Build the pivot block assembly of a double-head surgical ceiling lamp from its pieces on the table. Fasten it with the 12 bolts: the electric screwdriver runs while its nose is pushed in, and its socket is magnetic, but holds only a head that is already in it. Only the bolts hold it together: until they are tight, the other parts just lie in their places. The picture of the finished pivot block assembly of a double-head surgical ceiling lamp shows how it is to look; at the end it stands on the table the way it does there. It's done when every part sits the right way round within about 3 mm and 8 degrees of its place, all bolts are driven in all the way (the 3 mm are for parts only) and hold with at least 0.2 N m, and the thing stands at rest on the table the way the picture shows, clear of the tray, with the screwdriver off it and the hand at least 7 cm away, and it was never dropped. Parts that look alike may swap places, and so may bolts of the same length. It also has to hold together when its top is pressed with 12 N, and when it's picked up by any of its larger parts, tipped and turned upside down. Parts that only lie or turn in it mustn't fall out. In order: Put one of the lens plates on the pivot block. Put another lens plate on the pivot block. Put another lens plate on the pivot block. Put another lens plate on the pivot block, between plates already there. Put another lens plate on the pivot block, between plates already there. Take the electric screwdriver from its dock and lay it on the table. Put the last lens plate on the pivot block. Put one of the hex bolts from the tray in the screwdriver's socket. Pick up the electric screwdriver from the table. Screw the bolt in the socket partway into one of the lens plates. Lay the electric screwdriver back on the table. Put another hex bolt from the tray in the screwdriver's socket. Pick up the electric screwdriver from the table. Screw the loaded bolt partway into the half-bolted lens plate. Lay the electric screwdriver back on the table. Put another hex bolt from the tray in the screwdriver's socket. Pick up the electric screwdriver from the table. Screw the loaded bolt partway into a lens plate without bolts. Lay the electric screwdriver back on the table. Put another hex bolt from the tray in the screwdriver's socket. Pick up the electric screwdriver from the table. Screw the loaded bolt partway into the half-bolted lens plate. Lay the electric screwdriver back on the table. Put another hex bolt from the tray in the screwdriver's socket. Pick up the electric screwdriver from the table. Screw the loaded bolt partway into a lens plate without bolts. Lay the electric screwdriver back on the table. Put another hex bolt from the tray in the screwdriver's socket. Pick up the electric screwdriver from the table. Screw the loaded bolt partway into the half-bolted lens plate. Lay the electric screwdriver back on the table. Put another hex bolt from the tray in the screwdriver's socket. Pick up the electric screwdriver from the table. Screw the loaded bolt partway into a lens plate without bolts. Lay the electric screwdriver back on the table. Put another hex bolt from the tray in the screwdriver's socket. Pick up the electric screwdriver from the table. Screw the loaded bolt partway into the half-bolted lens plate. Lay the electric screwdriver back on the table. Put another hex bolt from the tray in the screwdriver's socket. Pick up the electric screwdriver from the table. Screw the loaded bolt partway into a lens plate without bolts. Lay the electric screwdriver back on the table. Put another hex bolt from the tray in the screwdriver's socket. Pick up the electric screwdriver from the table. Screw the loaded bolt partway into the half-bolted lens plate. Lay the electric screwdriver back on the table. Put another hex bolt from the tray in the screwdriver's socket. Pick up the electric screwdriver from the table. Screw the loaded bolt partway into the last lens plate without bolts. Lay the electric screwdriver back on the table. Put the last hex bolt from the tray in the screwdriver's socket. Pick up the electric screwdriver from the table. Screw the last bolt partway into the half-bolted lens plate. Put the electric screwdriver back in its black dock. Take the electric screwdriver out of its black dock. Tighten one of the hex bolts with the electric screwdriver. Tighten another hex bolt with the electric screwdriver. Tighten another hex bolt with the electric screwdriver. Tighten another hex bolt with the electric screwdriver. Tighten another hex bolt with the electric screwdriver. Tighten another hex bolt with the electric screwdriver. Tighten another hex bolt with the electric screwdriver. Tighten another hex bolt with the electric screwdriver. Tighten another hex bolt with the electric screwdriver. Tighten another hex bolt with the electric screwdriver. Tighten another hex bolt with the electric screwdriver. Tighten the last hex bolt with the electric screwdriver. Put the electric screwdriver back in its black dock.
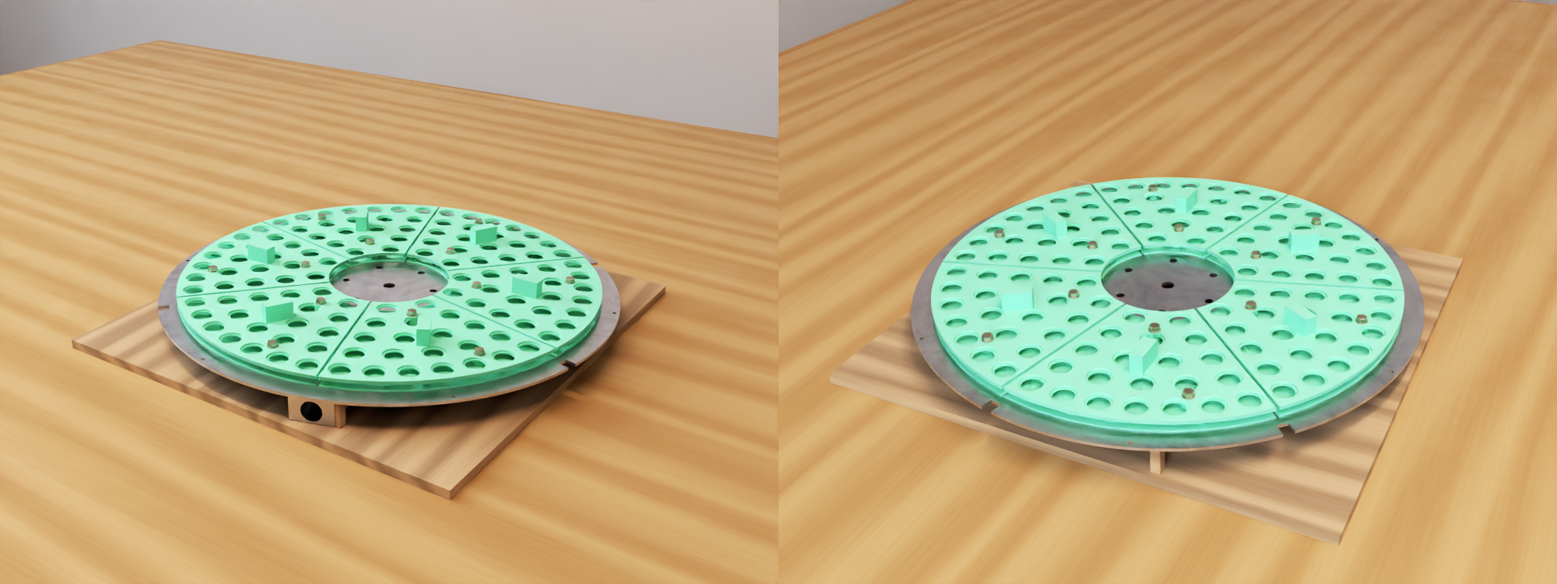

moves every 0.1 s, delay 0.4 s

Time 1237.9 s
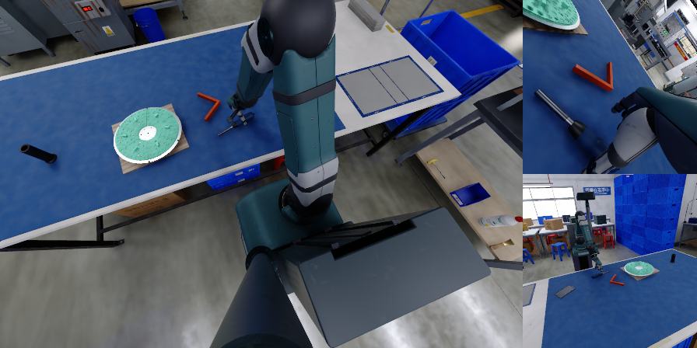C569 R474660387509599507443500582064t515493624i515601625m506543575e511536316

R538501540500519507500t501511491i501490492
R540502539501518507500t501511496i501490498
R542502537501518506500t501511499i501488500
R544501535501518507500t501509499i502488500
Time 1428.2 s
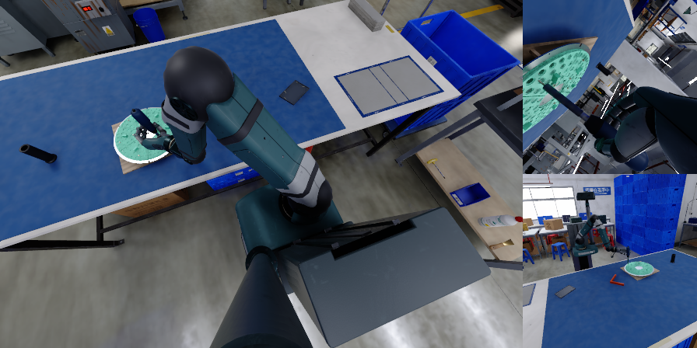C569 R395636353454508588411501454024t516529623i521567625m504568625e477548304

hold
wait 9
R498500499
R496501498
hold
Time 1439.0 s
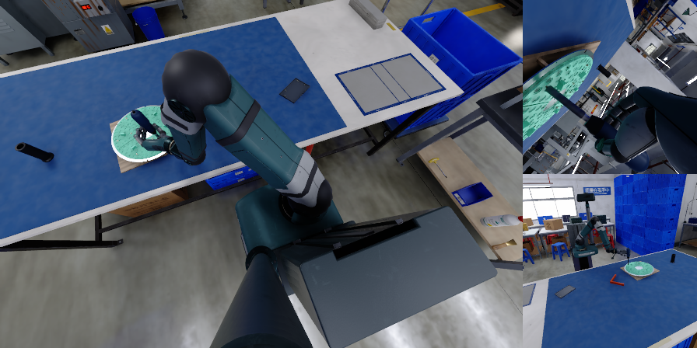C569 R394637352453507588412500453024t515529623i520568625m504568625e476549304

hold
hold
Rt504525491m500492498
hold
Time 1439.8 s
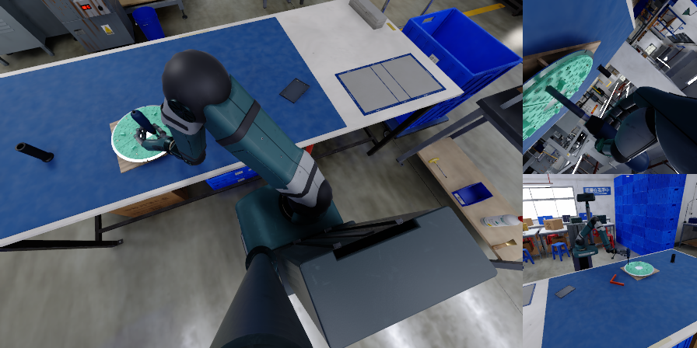C569 R394638352454507588412500453024t515529623i520568625m504568625e476549304

R500487500
R500490500e500492500
hold
Ri500483495
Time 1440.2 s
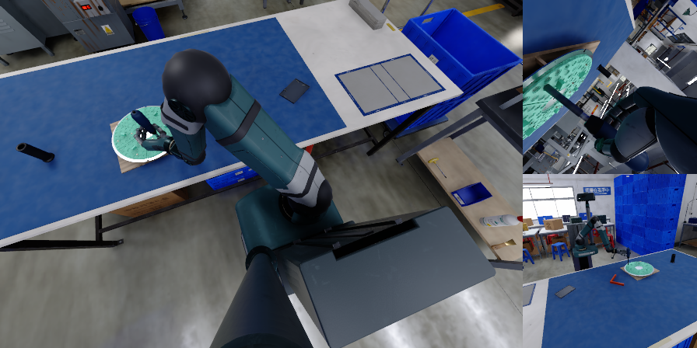C569 R394638352454508588412501453024t516529623i521567625m504568625e476550304

Rt501525491
hold
Rt501524491m500493497
hold
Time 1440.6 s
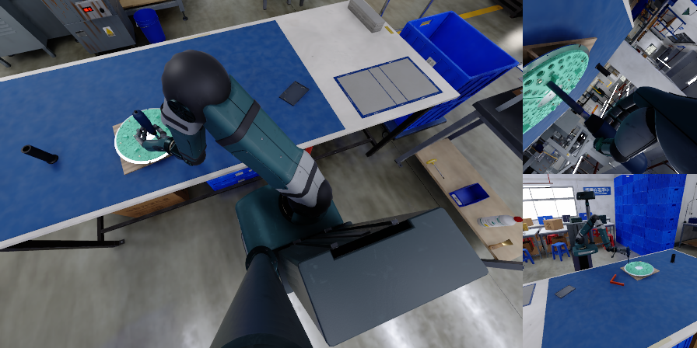C569 R394638352454508588412501453024t517529623i521568625m504567625e476549304

Rt500524492i499484495
Rt500524491
Rt500525491i499483494
hold
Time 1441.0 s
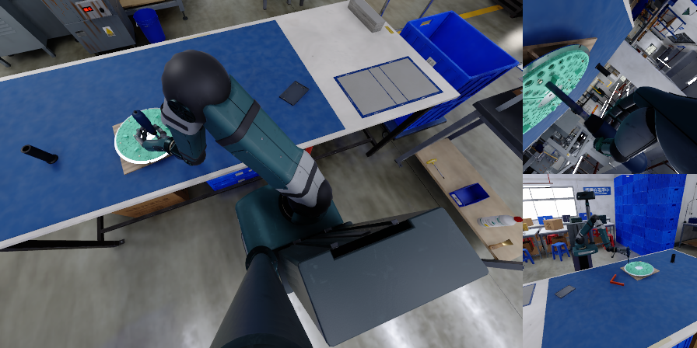C569 R394638352454508588412501453024t517529623i522568625m504568625e476549304

hold
hold
hold
hold
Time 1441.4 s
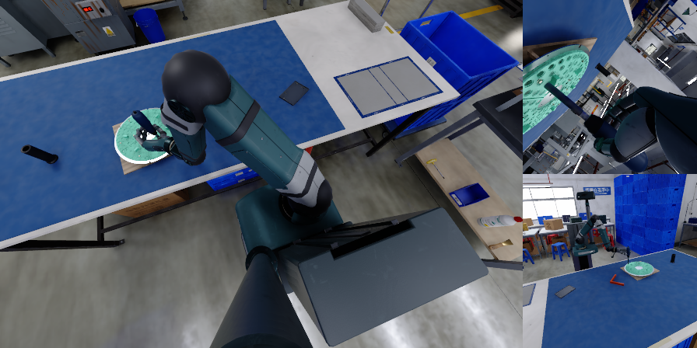C569 R394638352454507588412501453024t516529623i522567625m504568625e476549304

hold
hold
Rm501492497
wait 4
R501498500
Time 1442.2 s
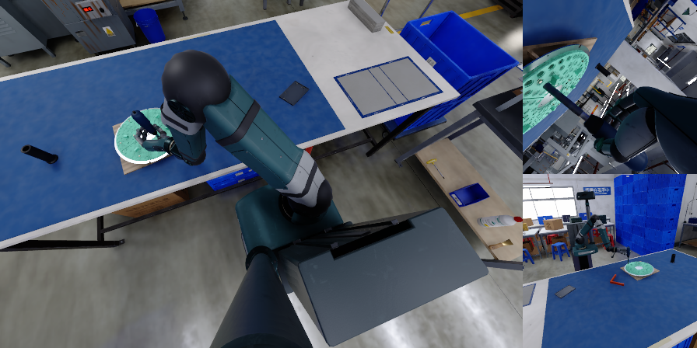C569 R394638352454507588412501453024t516529623i522567625m504568625e476549304

R501491500
R501482500
R501476500
R504476501498501500500
R511484508493503500500
R519493515487506499500
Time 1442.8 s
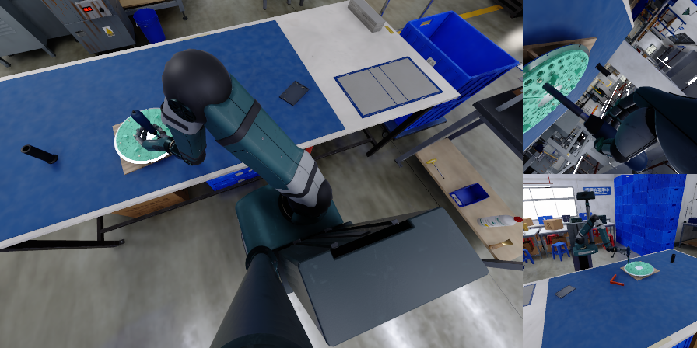C569 R394637352454508588412501453024t516529623i522567625m504568625e477548303

R524501520483508499500i498483495
R527505521481509499500
R528505522480510500500
R528504522480511500500
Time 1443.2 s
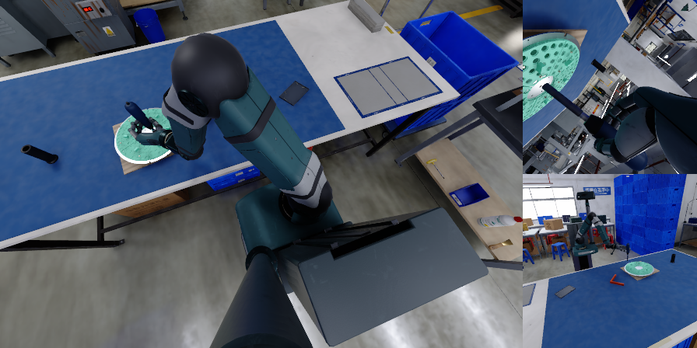C569 R396629353455511589411499455024t516529623i522567625m504568625e484542301

R528505522480512500500t502525491
R529506521480513500500
R530506520480514501500
R530506519480515502500
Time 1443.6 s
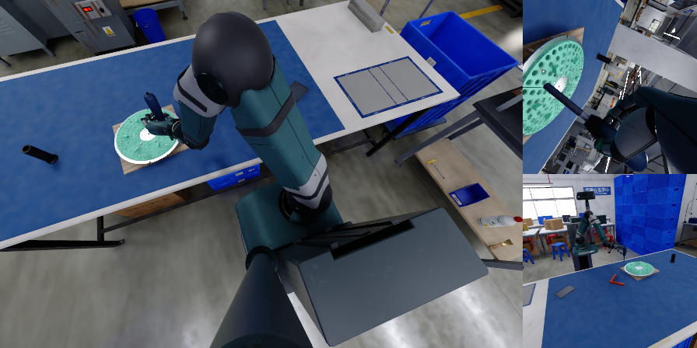C569 R407631361466535587406489468024t516529623i521568625m504568625e492537301

R530505518480515502500
R530505518480516502500
R530504518480517502500
R530505517481518503500
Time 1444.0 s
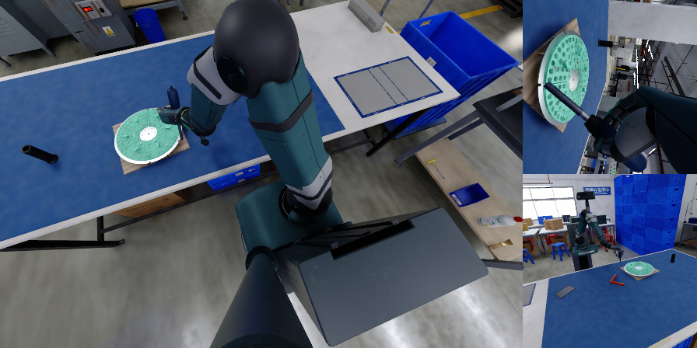C569 R419635369481560578402482490024t516529623i521568625m504568625e499534302

R531506516482518503500
R533507516482519503500
R535508516483519503500
R536509515484520503500
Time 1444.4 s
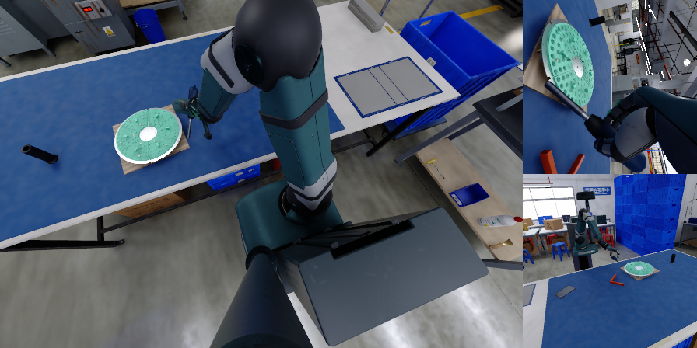C569 R432638375495580560404480518024t516529623i521568625m504568625e504532303

R537509514485520503500
R539509513486520503500
R540510512488519503500
R541511510489519503500
